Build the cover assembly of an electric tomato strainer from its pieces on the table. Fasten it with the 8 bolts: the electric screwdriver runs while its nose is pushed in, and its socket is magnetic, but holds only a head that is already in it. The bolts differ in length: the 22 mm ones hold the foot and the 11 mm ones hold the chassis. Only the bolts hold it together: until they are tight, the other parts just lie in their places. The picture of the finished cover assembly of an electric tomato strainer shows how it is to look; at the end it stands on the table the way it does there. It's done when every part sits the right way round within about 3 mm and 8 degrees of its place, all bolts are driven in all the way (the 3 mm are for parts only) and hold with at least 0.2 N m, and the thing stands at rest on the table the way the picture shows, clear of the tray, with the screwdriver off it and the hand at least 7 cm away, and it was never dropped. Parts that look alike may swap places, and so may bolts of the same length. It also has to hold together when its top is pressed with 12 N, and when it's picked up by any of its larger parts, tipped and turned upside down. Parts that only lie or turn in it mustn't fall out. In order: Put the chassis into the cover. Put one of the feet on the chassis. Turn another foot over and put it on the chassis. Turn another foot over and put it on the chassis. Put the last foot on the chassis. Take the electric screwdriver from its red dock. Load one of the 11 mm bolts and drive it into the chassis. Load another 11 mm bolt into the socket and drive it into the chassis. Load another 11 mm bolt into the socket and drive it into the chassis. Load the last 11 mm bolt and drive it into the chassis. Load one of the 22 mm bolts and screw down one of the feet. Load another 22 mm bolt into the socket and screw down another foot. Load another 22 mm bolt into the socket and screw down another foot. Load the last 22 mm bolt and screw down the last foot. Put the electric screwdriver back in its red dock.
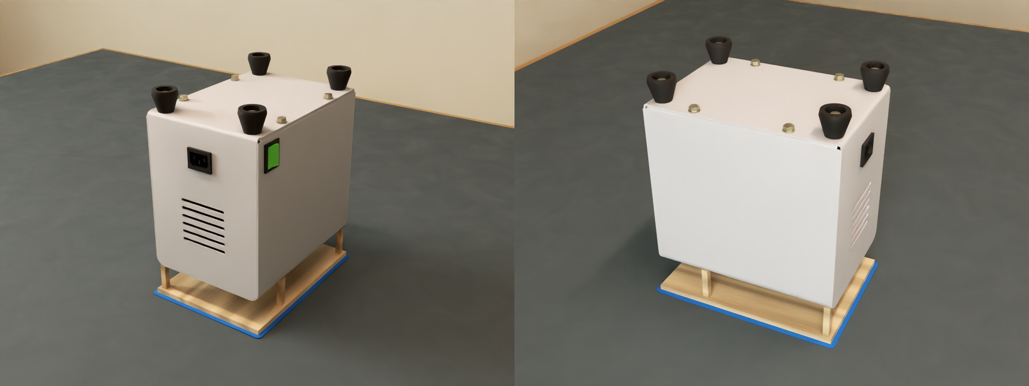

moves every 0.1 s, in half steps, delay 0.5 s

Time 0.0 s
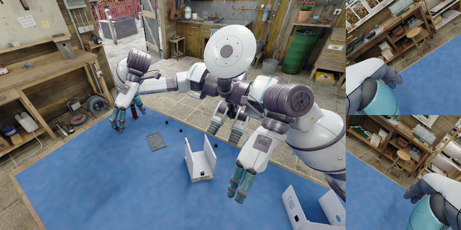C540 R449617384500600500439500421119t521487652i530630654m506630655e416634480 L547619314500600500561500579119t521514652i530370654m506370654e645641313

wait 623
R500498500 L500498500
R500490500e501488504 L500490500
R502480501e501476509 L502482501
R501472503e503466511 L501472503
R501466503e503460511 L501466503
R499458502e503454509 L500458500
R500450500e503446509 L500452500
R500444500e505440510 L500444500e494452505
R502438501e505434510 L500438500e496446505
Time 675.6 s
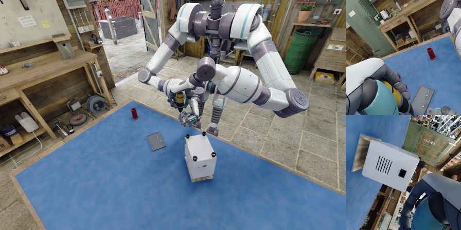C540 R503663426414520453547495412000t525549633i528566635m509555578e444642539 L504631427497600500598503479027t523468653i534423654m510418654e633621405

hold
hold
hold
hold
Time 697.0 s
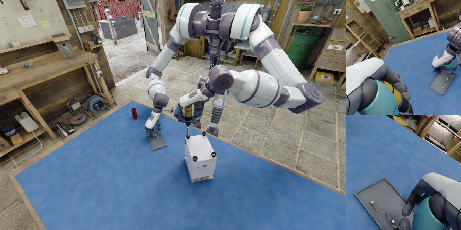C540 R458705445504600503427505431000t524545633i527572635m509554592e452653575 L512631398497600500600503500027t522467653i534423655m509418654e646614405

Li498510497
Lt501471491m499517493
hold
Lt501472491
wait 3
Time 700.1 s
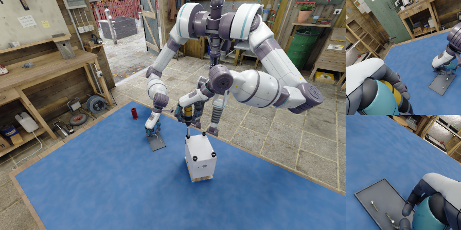C540 R458705445504600503427505431000t524545633i527572635m509554592e452653575 L512631398497600500600503500027t522467653i533422655m509418654e645614405

L501498504
hold
L500500500t501471491
Lt502470490i498511496m499518492
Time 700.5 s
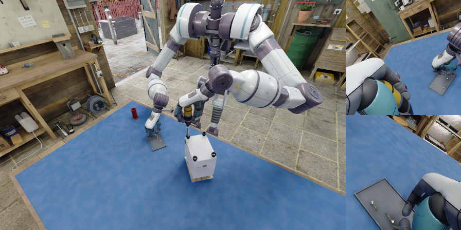C540 R458705445504600503427505431000t524545633i527572635m509554592e452653575 L512631398497600500600503500027t521467653i533422655m509418654e645614405

L499502497
hold
Lt502468489i498513496m500519492
Lt502467489m500520492
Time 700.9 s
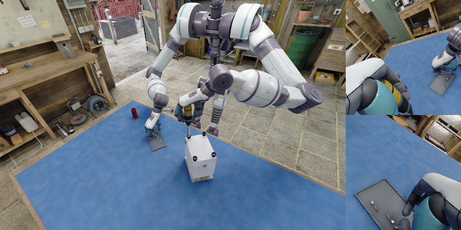C540 R458705445504600503427505431000t524545633i527572635m509554592e452653575 L512630399497600500600503500027t521467653i533422655m509418654e646614405

hold
hold
Lt502468489
Lm498519492
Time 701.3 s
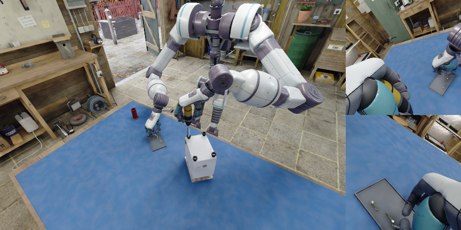C540 R458705445504600503427505431000t524545633i527572635m509554592e452653575 L512630398498600500600502500027t521467653i533422655m509418654e645614405

Lt502469490i498512496
hold
hold
hold
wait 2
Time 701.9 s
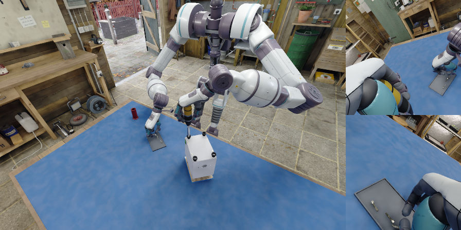C540 R458705445504600503427505431000t524545633i527572635m509554592e452653575 L512630398498600500600502500027t521467653i533422655m509418655e645614405

hold
hold
hold
hold
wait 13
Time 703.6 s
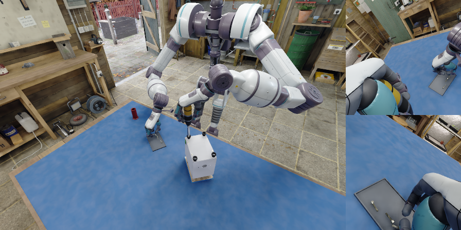C540 R458705445504600503427505431000t524545633i527572635m509554592e452653575 L512630398498600500600502500027t521467653i533422655m508418655e645614405

L497500501
L493500502t503469490
L491498503
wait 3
Lt502469490
hold
hold
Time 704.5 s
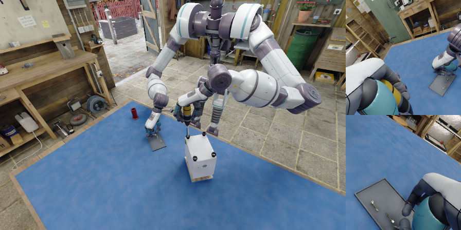C540 R458705445504600503427505431000t524545633i527572635m509554592e452653575 L510630399498600500600502500027t522467653i533422655m508418655e644615404

hold
hold
hold
hold
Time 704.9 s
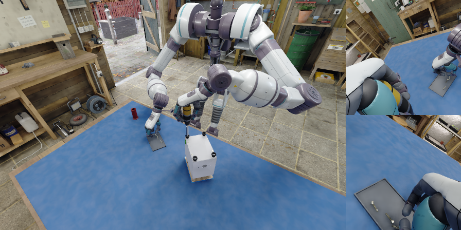C540 R458705445504600503427505431000t524545633i527572635m509554592e452653575 L511630399497600500600503500027t522467653i533422655m508418655e644615404

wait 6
Lt501470490
hold
hold
Lt501469490
hold
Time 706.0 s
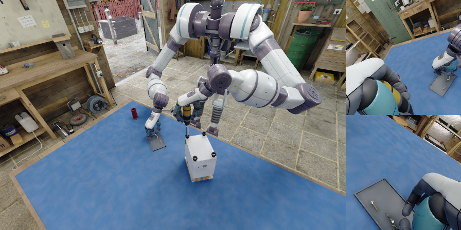C540 R458705445504600503427505431000t524545633i527572635m509554592e452653575 L511630399497600500600503500027t522467653i533422655m508418655e644615404

hold
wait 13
L503498497
L504498495
L504498495t501470490
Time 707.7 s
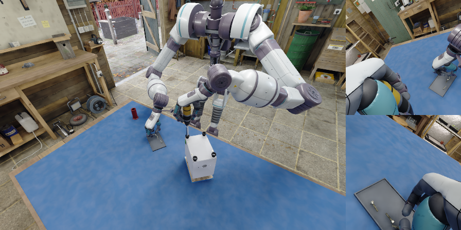C540 R458705445504600503427505431000t524545633i527572635m509554592e452653575 L511630399497600500600503500027t522467653i533422655m508418655e644615404

L503498499
L501498504
hold
L497498503t502469490
L496498501
L497500497
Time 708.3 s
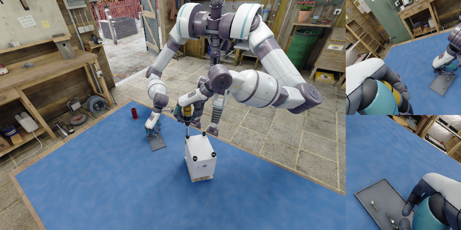C540 R458705445504600503427505431000t524545633i527572635m509554592e452653575 L511630398497600500600503500027t521467653i533422655m508418655e645614404

hold
L502500501
hold
L502500501t501470490
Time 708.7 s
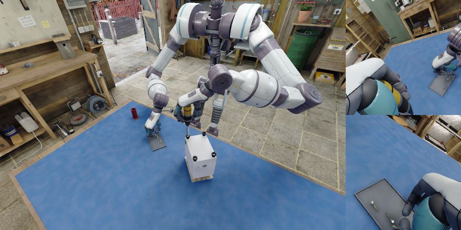C540 R458705445504600503427505431000t524545633i527572635m509554592e452653575 L511630399497600500600503500027t521467653i533422655m508418655e644615404

L502502501
hold
L500498500
hold
